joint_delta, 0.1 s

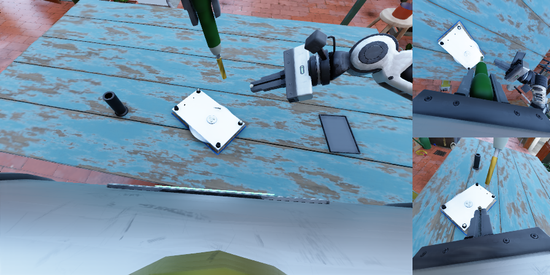R joints 55 63 -66 115 111 -45 104, 410 -107 928, 14 82 -56, 92 10 38, 3. L joints 104 28 -83 91 115 -87 -114, 435 31 1080, -7 -34 -94, 2 -94 34, 34. Torso joints 381. Base. Head 4 64. Camera 102 4 1233, 44 3 -90, 7 -100 0

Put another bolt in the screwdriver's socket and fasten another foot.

R503439471487477563706497 L500501501500501500500466 B500500500
